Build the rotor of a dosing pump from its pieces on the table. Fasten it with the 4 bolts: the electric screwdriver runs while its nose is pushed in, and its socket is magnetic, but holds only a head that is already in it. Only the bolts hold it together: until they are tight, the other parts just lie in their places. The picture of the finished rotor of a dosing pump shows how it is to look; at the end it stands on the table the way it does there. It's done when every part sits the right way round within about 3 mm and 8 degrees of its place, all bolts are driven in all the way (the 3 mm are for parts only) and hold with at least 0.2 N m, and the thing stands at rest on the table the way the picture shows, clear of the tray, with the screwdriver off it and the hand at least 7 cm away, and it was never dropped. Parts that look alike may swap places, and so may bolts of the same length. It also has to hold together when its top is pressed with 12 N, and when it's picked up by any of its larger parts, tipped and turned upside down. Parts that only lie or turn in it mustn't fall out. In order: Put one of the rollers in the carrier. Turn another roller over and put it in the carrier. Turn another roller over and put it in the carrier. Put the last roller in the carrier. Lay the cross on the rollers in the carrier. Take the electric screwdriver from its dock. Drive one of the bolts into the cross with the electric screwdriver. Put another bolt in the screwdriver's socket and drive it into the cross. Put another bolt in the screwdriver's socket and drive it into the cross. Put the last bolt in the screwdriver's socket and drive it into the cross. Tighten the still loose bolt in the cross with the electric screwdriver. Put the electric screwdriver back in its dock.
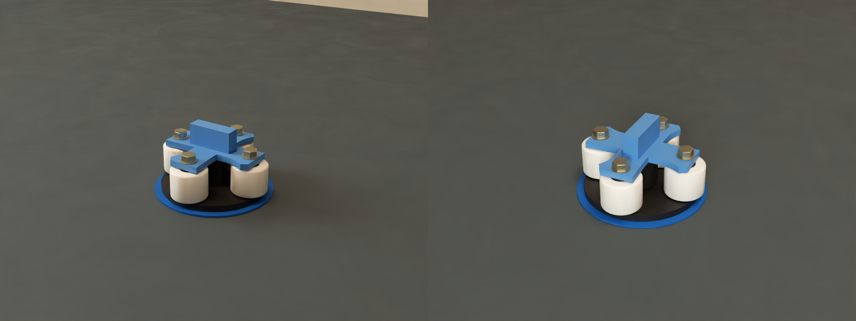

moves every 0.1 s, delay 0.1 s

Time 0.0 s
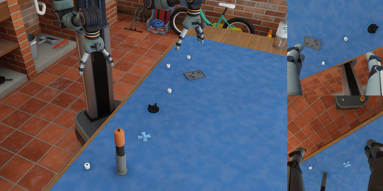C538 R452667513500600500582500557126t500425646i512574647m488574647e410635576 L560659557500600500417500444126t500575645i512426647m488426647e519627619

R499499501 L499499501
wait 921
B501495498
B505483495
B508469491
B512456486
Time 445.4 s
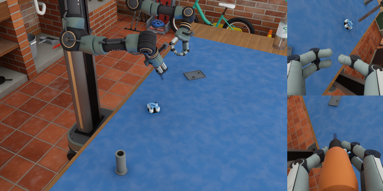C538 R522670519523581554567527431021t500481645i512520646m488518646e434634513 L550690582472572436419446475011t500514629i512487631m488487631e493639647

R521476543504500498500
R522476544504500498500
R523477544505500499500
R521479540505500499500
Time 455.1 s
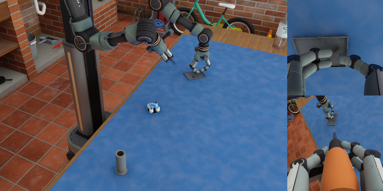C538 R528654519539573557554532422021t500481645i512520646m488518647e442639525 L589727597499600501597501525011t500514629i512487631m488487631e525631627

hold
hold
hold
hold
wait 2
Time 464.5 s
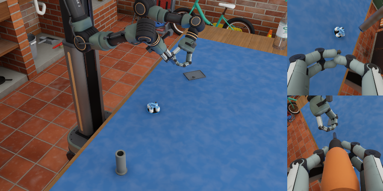C538 R528654519539573557554532422021t500481645i512520646m488518646e442639525 L547689550459574446414450496000t500506629i512495630m488496630e505639624

L495505495
hold
hold
hold
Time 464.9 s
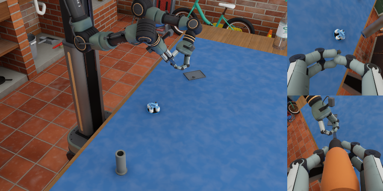C538 R528654518539573557554532422021t500481645i512520646m488518646e442639525 L545691548460574445414449494000t500506629i512495630m488496630e502639622

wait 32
Rt500523490
hold
hold
hold
hold
hold
hold
hold
hold
hold
hold
R499501502501502501500
R501505505502505504500
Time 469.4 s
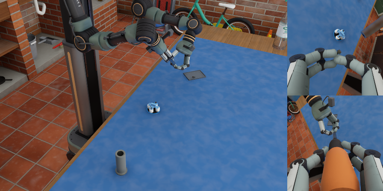C538 R528654518539573557554532422021t500481645i512520646m488518646e442639525 L545691548460574445414449494000t500506629i512495630m488496630e502639622

R502509509504507507500
R504512511505510508500
R504512510505510508500
R503510509504509507500
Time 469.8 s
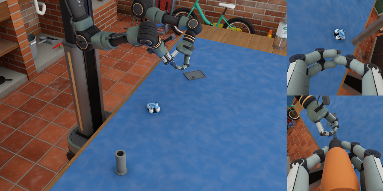C538 R530659522538573557540542419021t500481645i512520646m488518646e443640529 L545691548460574445414449494000t500506629i512495630m488496630e502639622

R501505506502505504500
R499501503501502502500
R499499500
hold
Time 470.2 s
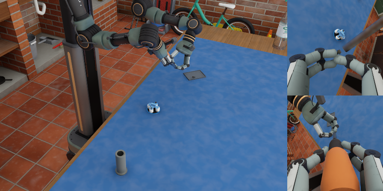C538 R531661524538573557533547418021t500481645i512520646m488518646e444640532 L545691548460574445414449494000t500506629i512495630m488496630e502639622

hold
hold
Li500503499
hold
hold
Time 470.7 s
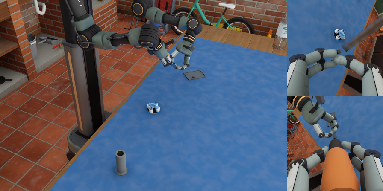C538 R531661524538573557533547418021t500481645i512520646m488518646e444640532 L545691548460574445414449494000t500506629i512495630m488496630e502639622

hold
Lm500502499
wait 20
Li500503498
hold
hold
hold
hold
hold
hold
hold
hold
L499497500t500498500
L499496500
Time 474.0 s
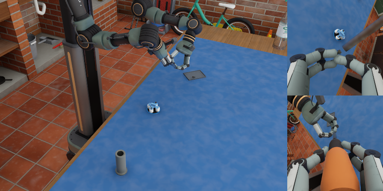C538 R531661524538573557533547418021t500481645i512520646m488518646e444640532 L545691548460574445414449494000t500506629i512496630m488497630e502639622

L498496499
L498497499
L498497499
L498498500
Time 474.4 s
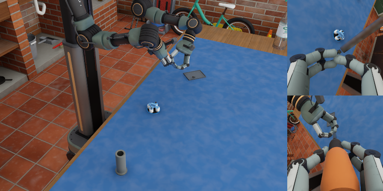C538 R531661524538573557533547418021t500481645i512520646m488518646e444640532 L545690547460574445414449494000t500506629i512495630m488497630e502639622

L498498500
hold
L499498500
L499498500
hold
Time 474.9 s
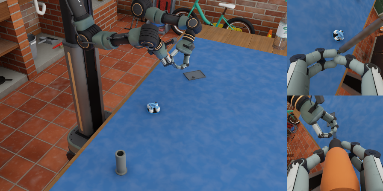C538 R531661524538573557533547418021t500481645i512520646m488518646e444640532 L545689547460574445414449494000t500506629i512495630m488497630e501639622

L498498500
hold
L498498500
L499498500
hold
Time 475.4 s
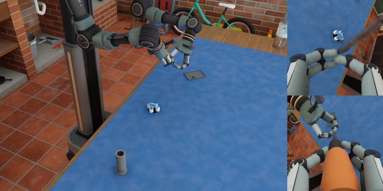C538 R531661524538573557533547418021t500481645i512520646m488518646e444640532 L544689547460574445414449494000t500506629i512495630m488497630e501639622

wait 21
Rm500481492
hold
hold
hold
hold
hold
hold
hold
hold
hold
hold
hold
hold
hold
hold
hold
hold
hold
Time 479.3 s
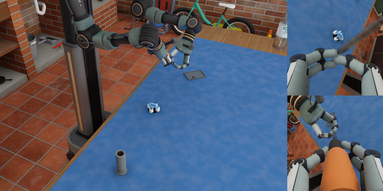C538 R531661524538573557533547418021t500481645i512520646m488518646e444640532 L544689547460574445414449494000t500506629i512495630m488497630e501639621

hold
hold
hold
hold
hold
hold
hold
hold
hold
Rm500481491
hold
hold
Ri500480492
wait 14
L499500500i500502499m500501500
Lt500499500i500501500
Lt500501500i500499500m500499500
L499499501t500503500i500497500m500497500
Lt500504500i500496500m500496500
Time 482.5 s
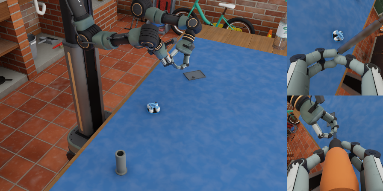C538 R531661524538573557533547418021t500481645i512520646m488518646e444640532 L544689546460574445414449494000t500507630i512495631m488496630e501639621

Lt500506501i500494500m500494500
Lt500506500i500493500m500493500
Li500495500
hold
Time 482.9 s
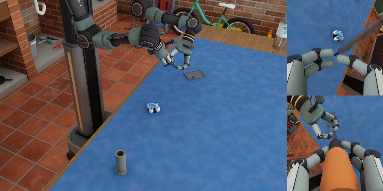C538 R531661524538573557533547418021t500481645i512520646m488518646e444640532 L544689547460574445414449494007t500513630i512489631m488490630e501639621

hold
R498497500 L500497502
R497494497498497497500 L503492506
R496490494496494495500 L509489514501500499500m500499500
R495484492494490493500 L519491525504502496500
